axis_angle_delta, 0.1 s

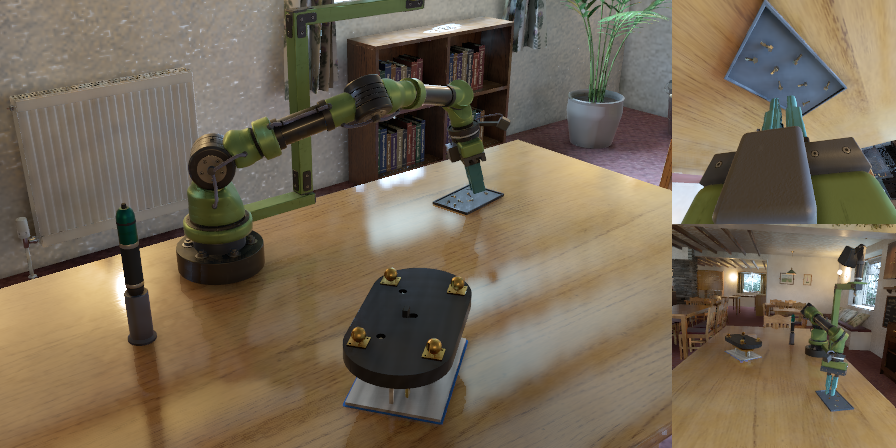R 81 614 41, 13 23 -96, -88 48 0, 11. Camera 1268 -612 718, -74 52 -42, 58 81 -2

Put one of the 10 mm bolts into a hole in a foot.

position: 0.0 0.0 -0.2
